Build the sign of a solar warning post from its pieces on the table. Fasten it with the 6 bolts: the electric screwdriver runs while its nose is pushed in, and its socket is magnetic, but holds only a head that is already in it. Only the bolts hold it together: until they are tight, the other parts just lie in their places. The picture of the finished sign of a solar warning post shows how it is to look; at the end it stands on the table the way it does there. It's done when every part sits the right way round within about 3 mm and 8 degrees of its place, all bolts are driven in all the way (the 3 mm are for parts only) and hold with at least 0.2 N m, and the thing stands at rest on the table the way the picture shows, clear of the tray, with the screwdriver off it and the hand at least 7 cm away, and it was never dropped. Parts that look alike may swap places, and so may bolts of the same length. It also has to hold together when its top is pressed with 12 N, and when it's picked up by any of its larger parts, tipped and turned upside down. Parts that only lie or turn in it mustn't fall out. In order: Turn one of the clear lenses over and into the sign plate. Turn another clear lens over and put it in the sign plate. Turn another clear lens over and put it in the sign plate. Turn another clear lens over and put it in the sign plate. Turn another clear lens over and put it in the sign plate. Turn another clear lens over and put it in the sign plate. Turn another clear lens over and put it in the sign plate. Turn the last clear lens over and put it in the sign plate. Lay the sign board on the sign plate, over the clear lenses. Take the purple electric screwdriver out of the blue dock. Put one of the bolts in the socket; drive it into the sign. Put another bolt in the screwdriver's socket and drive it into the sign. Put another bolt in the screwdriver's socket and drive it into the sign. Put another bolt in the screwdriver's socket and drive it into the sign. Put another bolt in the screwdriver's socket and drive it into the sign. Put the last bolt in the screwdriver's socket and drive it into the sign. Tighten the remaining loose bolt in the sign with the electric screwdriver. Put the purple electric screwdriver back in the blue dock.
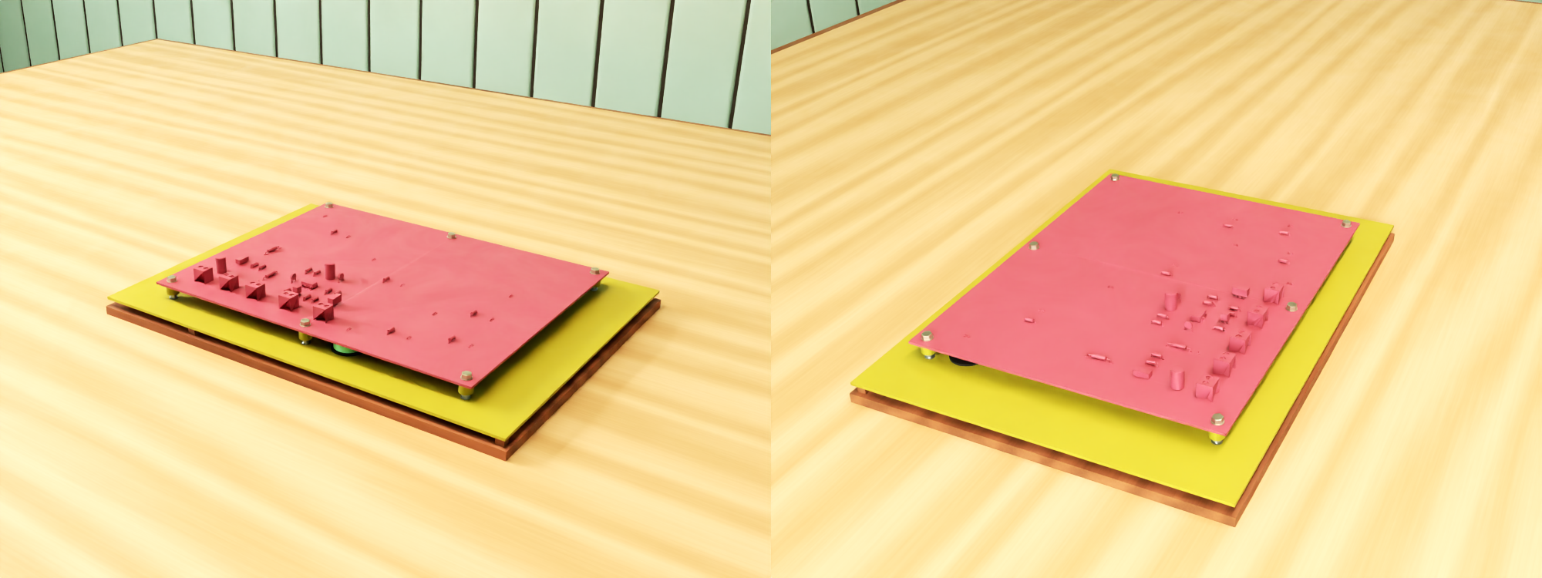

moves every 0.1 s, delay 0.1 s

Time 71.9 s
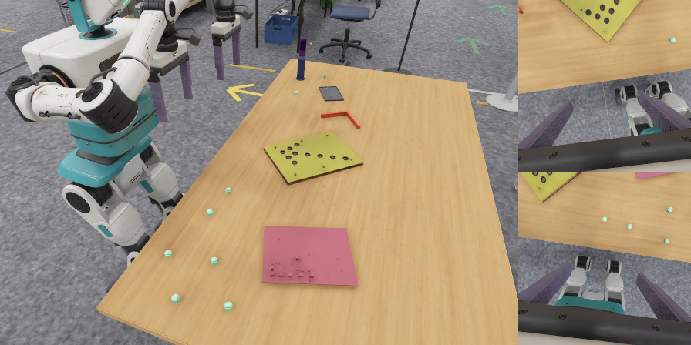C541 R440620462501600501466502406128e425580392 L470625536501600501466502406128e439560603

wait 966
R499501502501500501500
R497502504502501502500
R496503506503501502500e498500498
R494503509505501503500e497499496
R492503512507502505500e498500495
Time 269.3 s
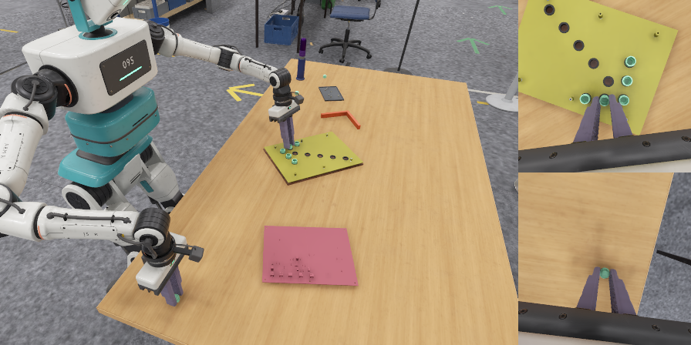C541 R447694356502600501466502406019e371617358 L528691513517598487436501423018e467628577

L500503500510500512500
L500503500510500512500
L500503499507500508500
L500502500504500504500
L500502500
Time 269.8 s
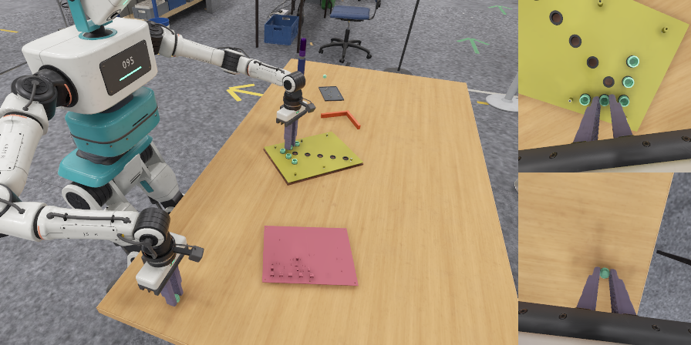C541 R447694356502600501466502406019e371617358 L528692513501600501436502423018e473625562

hold
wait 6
R500497500 L500502500500500500515
R499488500 L500502500500500500506
R500477502501500500500
R502467508503500499500
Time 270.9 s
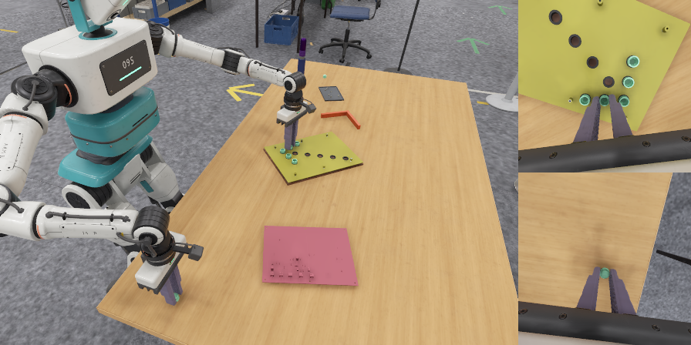C541 R447690356502600501466502406019e371616357 L528692513501600502436502423031e473625562

R504462515506500498500 L500496499
R506465525511500497500 L500484499
R509470533514500495500 L498471497498500501500
R509474536515500495500 L492460492494499503509
R509476536515500495500e498496499 L485457487491498506500e503486507
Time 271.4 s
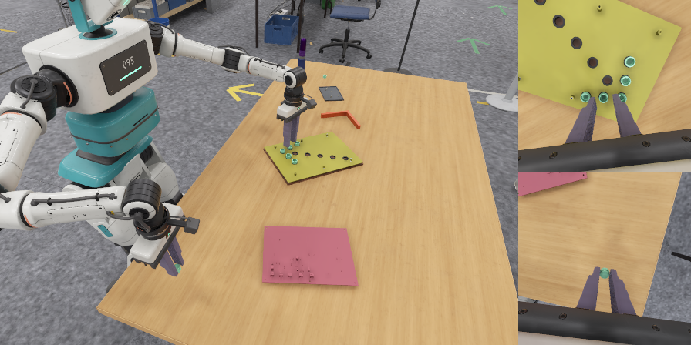C541 R450673367507598516467518407019e370612357 L527685512500600500436500423024e474623563

R509476536515500494500 L479464481487498508500
R509475536515500494500 L477471478485497509500
R509475536516500495500 L476474477484497510500
R510475536516499495500 L476474476484497510500
R510475536516500494500 L476473477484497510500
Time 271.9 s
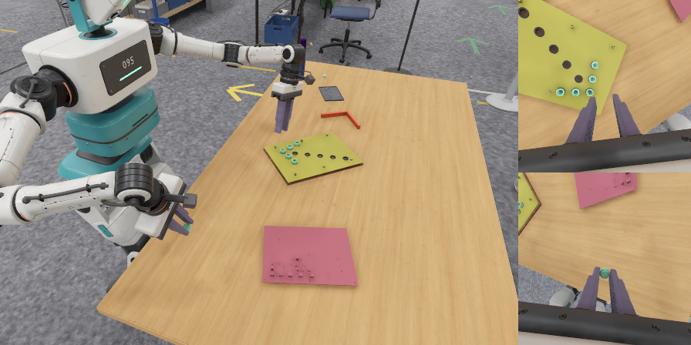C541 R455659387517589543470547417019e369612356 L516666501487596475442472423032e473620567

R508475535515500494500 L476472477484497510500
R507474535515500494500 L476472478484497510500
R508474535515500495500 L477472478484497510500
R509474535516500495500 L477472478484497510500
R509474535516500494500e501504501 L477472478484497510500
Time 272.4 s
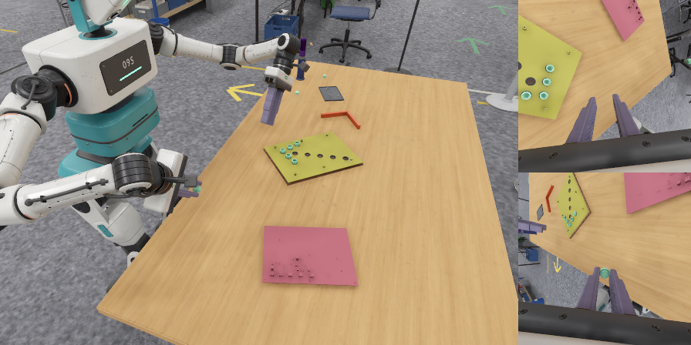C541 R460642409526568569477573436019e369615357 L501648487472578444456438435032e470625571

R508474535515500494500 L477471478484497509500
R508473534515500494500 L477470478484497509500
R508472534515500494500 L477470479484497510500
R508472534515500495500 L478470479483497510500e490514504
R508472534516500495500 L478470479483497509500
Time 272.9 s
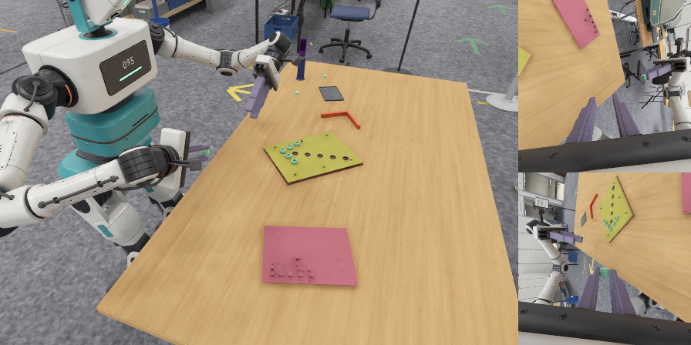C541 R465627428532542585487591460019e372619359 L488631474464552422473414456032e465633574

R508473533516500494500 L479470480484497509500
R507473533515500494500 L479470480484497510500
R508472532515500494500 L479470480484497510500
R507473531515500495500 L479470481484497509500
R506476527513500495500 L481472482485497508500
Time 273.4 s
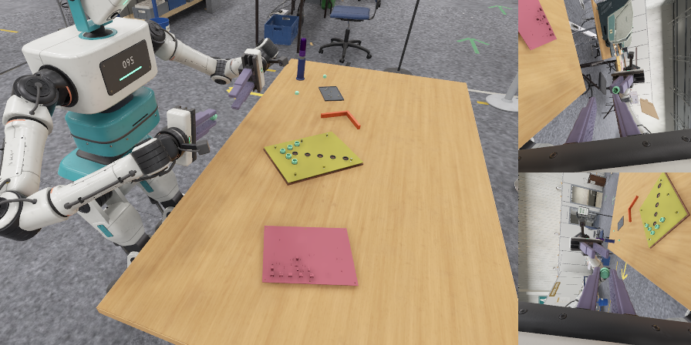C541 R469611447535512593497599488019e378628363 L476613463463519409492402483032e459643572

R504482521510500496500 L486479487488498506500
R503489513506501498500e505506504 L491487492493499504500
R502495505503501499500 L496494496497499502500
R500499501
hold
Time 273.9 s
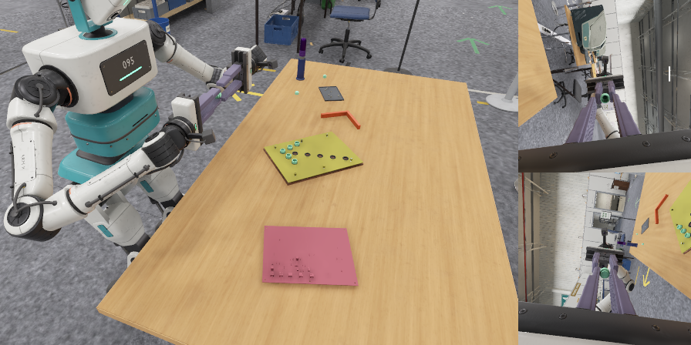C541 R471604454536498593502600502019e380631366 L470605458465502406501400498032e456648570

hold
hold
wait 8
L499500498500500500496
L497500493
L496500491
